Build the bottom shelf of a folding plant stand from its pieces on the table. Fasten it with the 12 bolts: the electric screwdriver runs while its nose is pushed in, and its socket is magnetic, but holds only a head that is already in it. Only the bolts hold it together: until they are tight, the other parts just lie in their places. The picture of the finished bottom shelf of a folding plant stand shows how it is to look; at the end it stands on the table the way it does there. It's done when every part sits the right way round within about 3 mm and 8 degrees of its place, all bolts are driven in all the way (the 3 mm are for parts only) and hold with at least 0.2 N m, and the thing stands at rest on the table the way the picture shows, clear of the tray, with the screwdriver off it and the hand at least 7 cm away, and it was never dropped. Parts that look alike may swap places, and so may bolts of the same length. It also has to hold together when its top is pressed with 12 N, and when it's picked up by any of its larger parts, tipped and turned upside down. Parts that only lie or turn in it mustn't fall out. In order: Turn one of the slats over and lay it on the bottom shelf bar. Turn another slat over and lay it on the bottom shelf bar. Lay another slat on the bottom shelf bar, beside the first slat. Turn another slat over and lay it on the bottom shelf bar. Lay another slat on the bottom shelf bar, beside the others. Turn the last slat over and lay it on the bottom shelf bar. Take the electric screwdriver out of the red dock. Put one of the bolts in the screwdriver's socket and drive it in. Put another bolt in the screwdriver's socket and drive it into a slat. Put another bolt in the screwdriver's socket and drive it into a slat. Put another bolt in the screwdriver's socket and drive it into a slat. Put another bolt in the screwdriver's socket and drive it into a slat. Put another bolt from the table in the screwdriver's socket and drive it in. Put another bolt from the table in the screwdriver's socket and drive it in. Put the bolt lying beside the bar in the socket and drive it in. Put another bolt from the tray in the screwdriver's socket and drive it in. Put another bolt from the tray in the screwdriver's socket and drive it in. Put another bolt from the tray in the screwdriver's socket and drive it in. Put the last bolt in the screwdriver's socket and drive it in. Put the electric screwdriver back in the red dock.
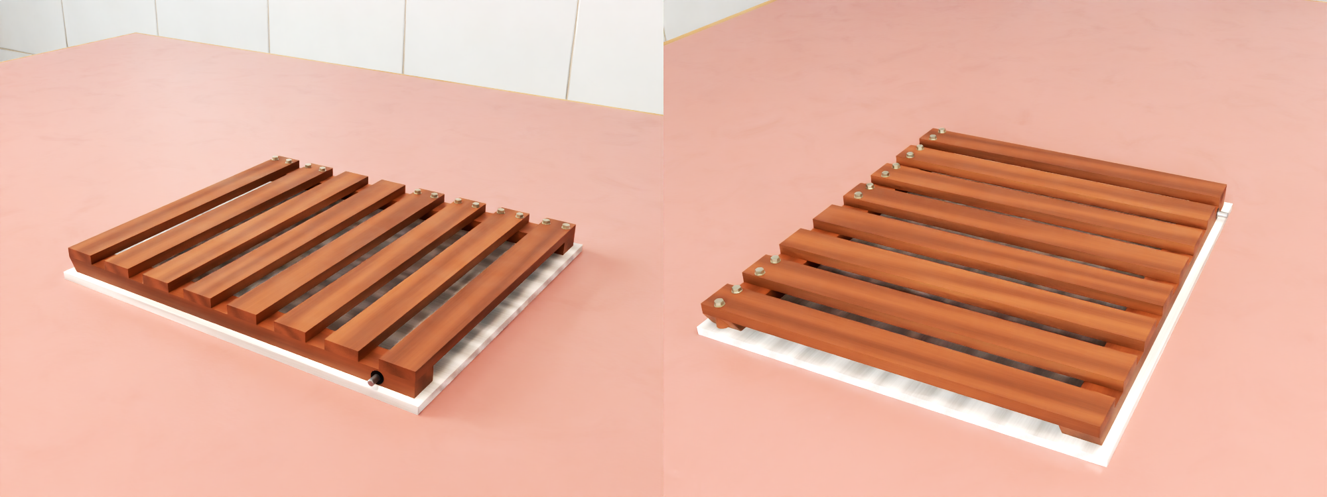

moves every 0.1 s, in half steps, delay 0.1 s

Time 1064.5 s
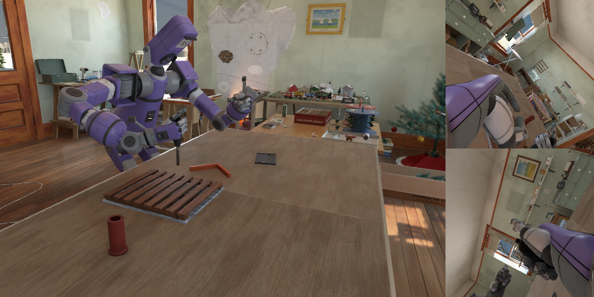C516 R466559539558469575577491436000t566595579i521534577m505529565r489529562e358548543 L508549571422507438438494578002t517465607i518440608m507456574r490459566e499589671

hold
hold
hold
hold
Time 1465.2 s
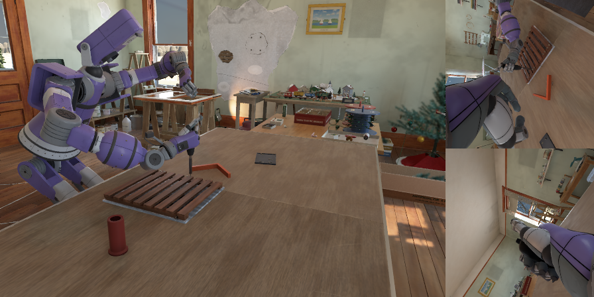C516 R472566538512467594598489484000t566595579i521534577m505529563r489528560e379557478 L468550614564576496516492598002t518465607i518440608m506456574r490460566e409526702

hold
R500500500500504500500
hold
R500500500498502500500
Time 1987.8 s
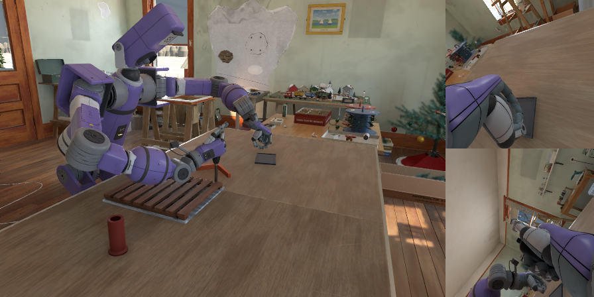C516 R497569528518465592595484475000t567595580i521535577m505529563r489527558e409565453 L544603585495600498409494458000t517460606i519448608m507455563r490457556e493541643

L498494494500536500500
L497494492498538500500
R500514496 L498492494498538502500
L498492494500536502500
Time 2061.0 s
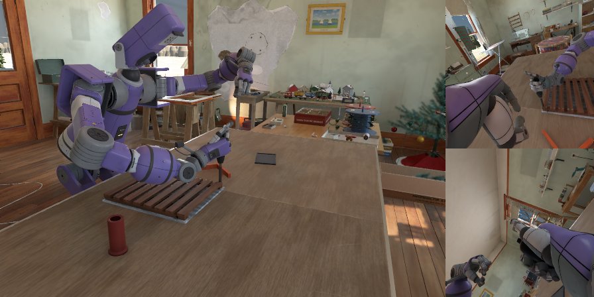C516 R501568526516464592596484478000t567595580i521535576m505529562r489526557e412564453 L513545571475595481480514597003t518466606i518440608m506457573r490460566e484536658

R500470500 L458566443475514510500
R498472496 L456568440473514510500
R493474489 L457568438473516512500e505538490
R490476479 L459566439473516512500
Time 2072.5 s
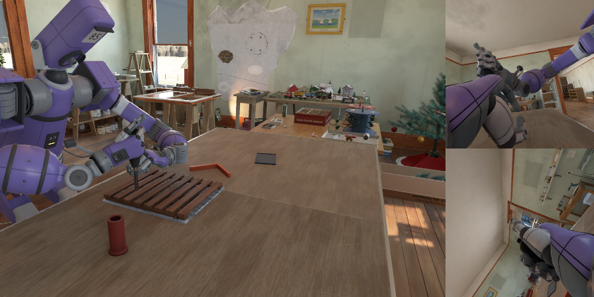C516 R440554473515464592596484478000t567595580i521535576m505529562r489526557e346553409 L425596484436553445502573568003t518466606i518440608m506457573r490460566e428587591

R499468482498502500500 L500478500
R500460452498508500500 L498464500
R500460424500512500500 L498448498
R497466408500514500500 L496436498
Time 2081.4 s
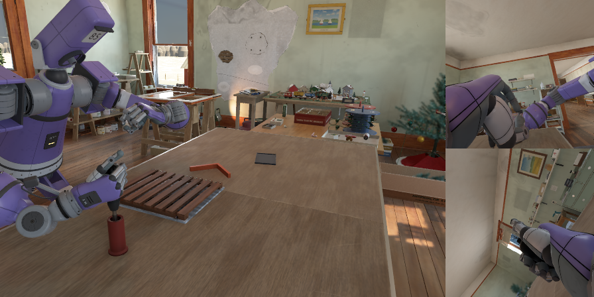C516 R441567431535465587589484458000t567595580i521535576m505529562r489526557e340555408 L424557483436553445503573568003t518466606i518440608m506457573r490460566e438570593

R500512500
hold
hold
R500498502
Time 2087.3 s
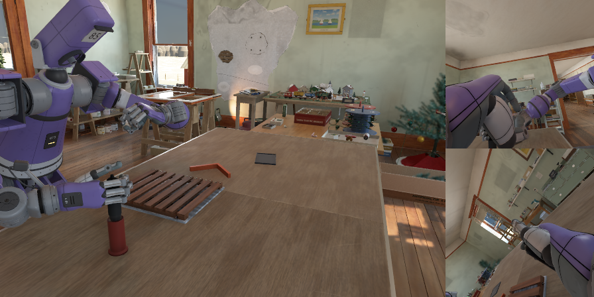C516 R435573430537499593593500463000t564596580i523580605m505584611r487578606e330545406 L424557483436553445503573568003t518466606i518440608m506457573r490460566e438570593

R502420498
R500422498
R500426500
R498442502
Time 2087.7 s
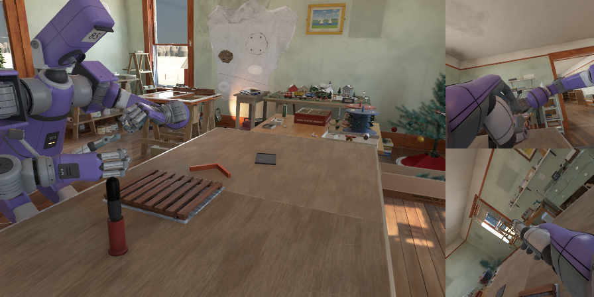C516 R435557430537500593593500463000t564596580i523580605m505584611r487578606e325539406 L424557483436553445503573568003t518466606i518440608m506457573r490460566e438570593

R500462502
R500478500
hold
hold
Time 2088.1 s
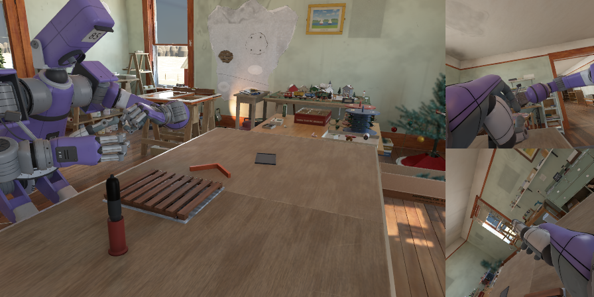C516 R435549430537500593593500463000t564596580i523580605m505584611r487578606e323537406 L424557483436553445503573568003t518466606i518440608m506457573r490460566e438570593

R500500500
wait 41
Lt500501500i500499499
Lt500506501i499494500
Lt499512500i498489499
Lt499515502i498484500m500500501
Lt497514505i498483506
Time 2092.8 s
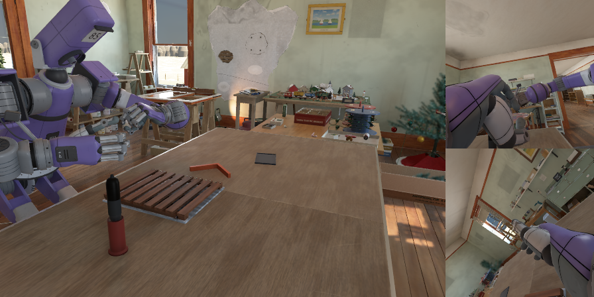C516 R435549430537500593593500463000t564596580i523580605m505584611r487578606e323537406 L424557483436553445503573568007t518469607i518437608m506457574r490460566e438570593

Lt497515512i498482515
Lt499515515i499487515
Lt500511511
hold
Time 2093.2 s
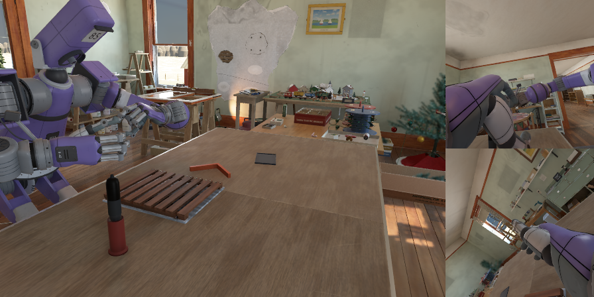C516 R435549430537500593593500463000t564596580i523580605m505584611r487578606e323537406 L424557483436553445503573568037t515488615i515414619m506457574r490460566e438570593

hold
hold
hold
hold
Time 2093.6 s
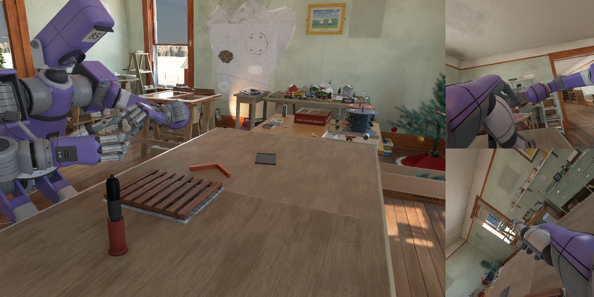C516 R435549430537500593593500463000t564596580i523580605m505584611r487578606e323537406 L424557483436553445503573568047t515496624i515411624m506457574r490460566e438570593

hold
hold
hold
hold
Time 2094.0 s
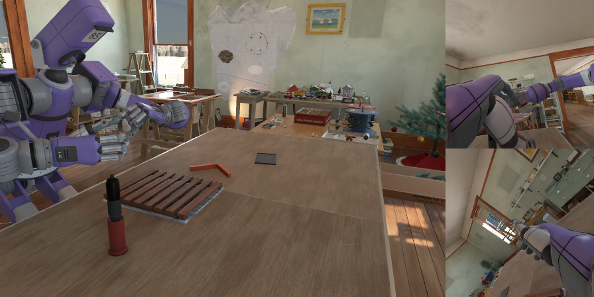C516 R435549430537500593593500463000t564596580i523580605m505584611r487578606e323537406 L424557483436553445503573568047t515496623i515411624m506457574r490460566e438570593

hold
hold
hold
hold
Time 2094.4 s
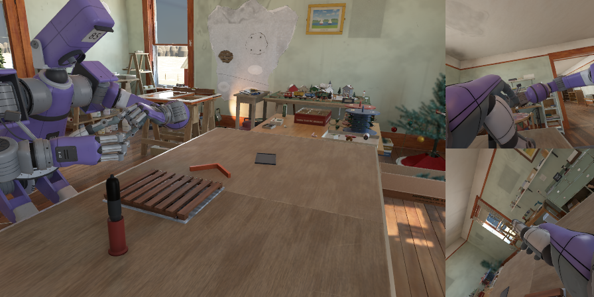C516 R435549430537500593593500463000t564596580i523580605m505584611r487578606e323537406 L424557483436553445503573568047t515496623i515411624m506457574r490460566e438570593

done
